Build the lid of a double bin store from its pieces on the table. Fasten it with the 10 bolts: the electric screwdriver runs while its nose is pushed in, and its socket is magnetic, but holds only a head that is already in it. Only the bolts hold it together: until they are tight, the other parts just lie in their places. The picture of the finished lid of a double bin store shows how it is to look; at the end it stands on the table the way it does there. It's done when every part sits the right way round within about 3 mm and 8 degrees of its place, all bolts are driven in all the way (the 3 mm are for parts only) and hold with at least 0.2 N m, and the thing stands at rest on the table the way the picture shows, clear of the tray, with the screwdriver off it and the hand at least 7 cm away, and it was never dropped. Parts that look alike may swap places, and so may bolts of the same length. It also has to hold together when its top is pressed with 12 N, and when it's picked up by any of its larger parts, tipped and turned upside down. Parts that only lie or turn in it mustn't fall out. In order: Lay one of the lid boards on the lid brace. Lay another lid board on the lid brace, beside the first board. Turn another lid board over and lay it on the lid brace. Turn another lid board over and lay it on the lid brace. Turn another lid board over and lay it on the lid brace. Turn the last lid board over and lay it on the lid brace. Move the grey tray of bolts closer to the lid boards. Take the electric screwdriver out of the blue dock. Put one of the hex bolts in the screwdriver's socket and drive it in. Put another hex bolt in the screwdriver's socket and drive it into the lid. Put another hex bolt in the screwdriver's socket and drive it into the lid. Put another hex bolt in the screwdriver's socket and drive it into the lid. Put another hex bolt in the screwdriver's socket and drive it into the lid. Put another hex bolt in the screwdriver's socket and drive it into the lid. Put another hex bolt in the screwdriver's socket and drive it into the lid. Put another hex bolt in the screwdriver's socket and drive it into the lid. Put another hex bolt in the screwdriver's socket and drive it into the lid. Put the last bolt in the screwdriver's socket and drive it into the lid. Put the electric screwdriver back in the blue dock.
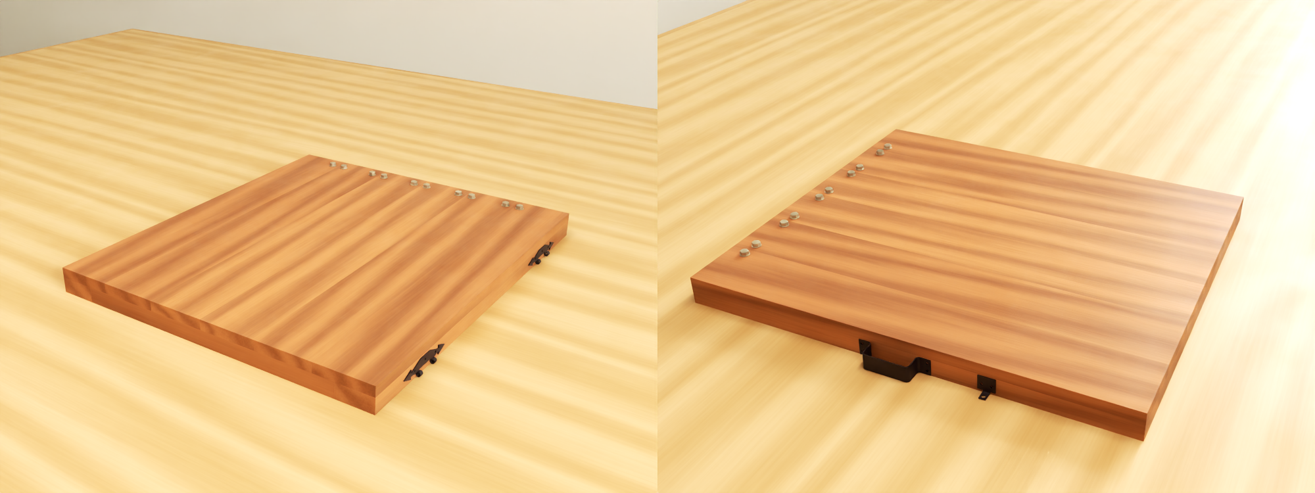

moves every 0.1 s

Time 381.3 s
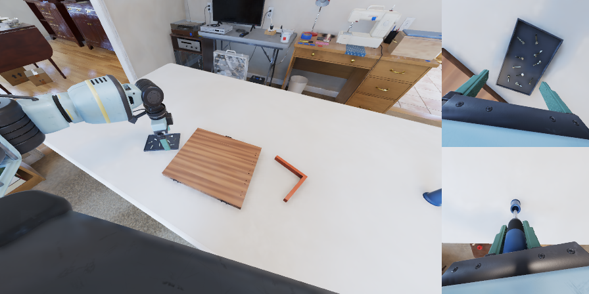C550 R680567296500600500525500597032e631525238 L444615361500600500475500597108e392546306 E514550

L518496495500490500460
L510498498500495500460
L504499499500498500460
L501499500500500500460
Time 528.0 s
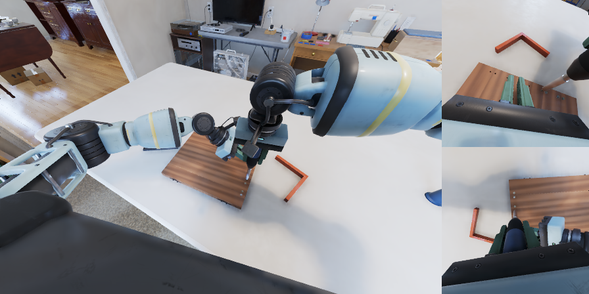C550 R523586312500600501403500525032e591524277 L528609330576561480475500403009e415566311 E514550

R498500501
R499499499
R500499498
R502499500
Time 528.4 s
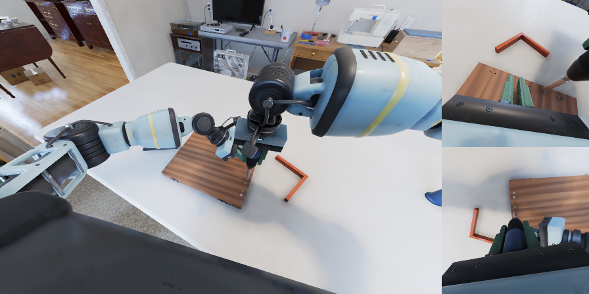C550 R523586312500600501403500525032e591524277 L528609330576561480475500403009e415566310 E514550

hold
R499500501
R498500500
R500500499
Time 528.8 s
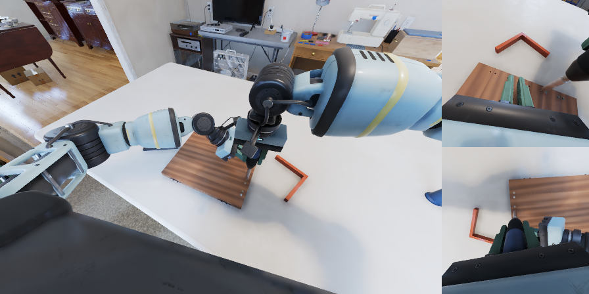C550 R522586312500600500403500525032e591524277 L527609330576561480475500403009e415566310 E514550

hold
R501500500
Re499497500
R500500501
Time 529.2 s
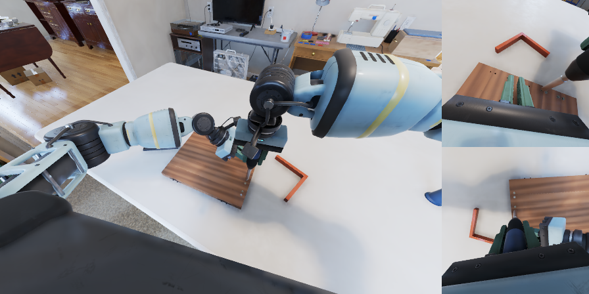C550 R523587312500600501403500525032e591524277 L527609330576561480475500403009e415566310 E514550

hold
hold
hold
L500500500
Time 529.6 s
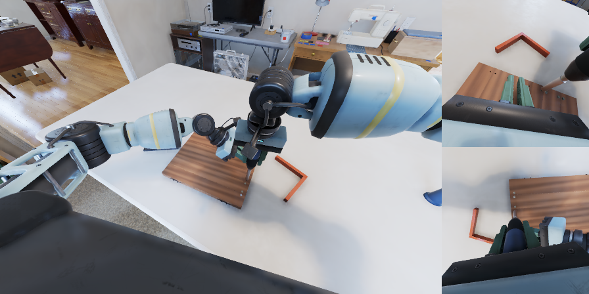C550 R523587313500600500403500525032e591524277 L528610330576561480475500403009e415566311 E514550

hold
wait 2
R500501500 L500503500
R500504500 L500508500
R499506500 L500511500
